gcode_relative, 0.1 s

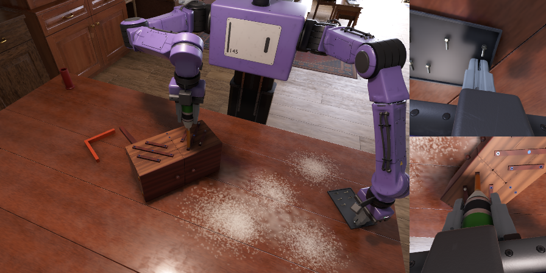R 520 -79 290, 0 0 -100, 26 -97 0, 37. L 474 519 15, -1 2 -100, 83 56 0, 2. Base. Camera 1066 182 785, -68 -25 -69, -38 93 3

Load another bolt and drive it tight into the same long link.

T1 G91 G1 X0.0 Y0.0 Z-1.0 A0.0 B0.0 C0.0 S27.0
T2 G91 G1 X0.0 Y0.0 Z0.0 A0.0 B0.0 C0.0 S0.0
